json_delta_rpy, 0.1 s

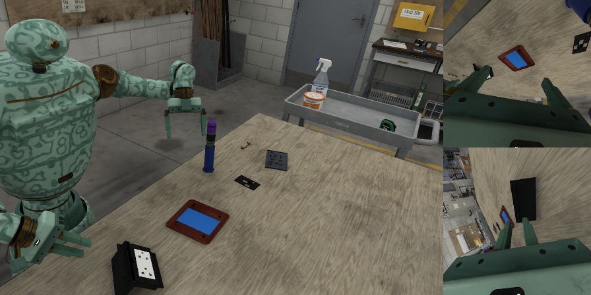R 558 -225 133, 49 64 -59, -28 -53 -80, 24. L 496 264 231, 37 -33 -87, 66 75 1, 110. Base. Camera 1114 -559 784, -43 75 -50, 84 54 9

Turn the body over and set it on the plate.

{"right": {"position": {"x": 0.9, "y": 0.6, "z": -1.5}, "rotation": {"roll": 0.9, "pitch": 0.6, "yaw": -0.6}}}
